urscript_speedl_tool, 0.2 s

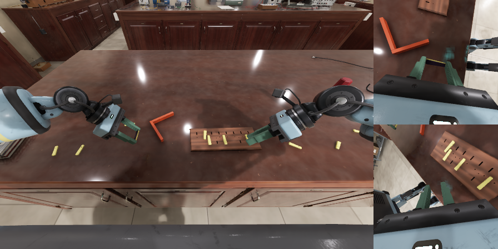R 214 353 234, -65 76 0, 48 41 77, 26. L -199 397 282, 57 82 0, 1 0 -100, 48. Base. Head 0 50. Camera 498, 0 77 64, 100 0 0

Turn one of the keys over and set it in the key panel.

speedl(in_tool([0.097, -0.041, 0.055, 0.38, 0.60, -0.86]), a=5) # right
rq_move(194) # right
speedl(in_tool([0.127, 0.017, 0.016, -0.09, 0.70, -0.89]), a=5) # left
rq_move(154) # left
set_base([0.000, 0.000, 0.00])
set_head([0.00, 0.00])
